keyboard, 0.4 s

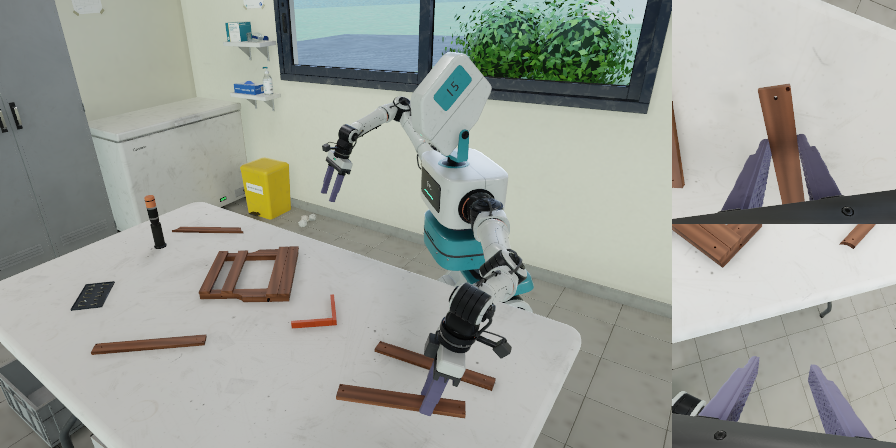R -63 733 1783, -34 94 -4, -44 -12 89, 66. L 155 765 729, -25 97 6, -22 1 -98, 36. Base. Camera 875, -2 44 90, 100 4 0

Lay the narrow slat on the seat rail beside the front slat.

L> r16 x16
